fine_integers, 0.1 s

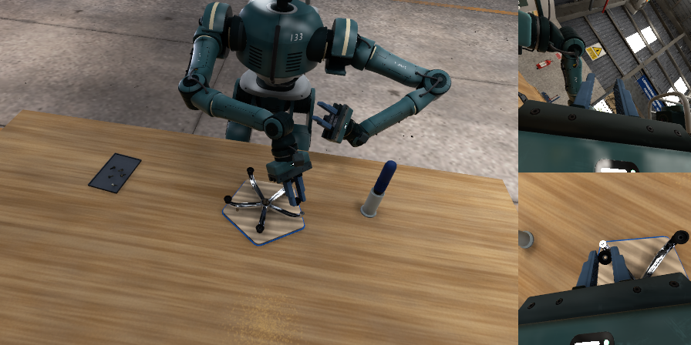R 591 130 92, 42 37 -83, 66 -75 -1, 21. L 373 159 230, 39 -68 62, -71 21 67, 32. Base. Camera 1185 67 808, -68 -5 -73, -15 99 6
59092,13027,9166,-26336,-9983,-8025,2144,37340,15893,22987,9396,-65,9822,3193,0,0,0

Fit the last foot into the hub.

59175,13082,9166,-26335,-9982,-8026,1943,37339,15891,22987,9395,-66,9822,3193,-6,21,1
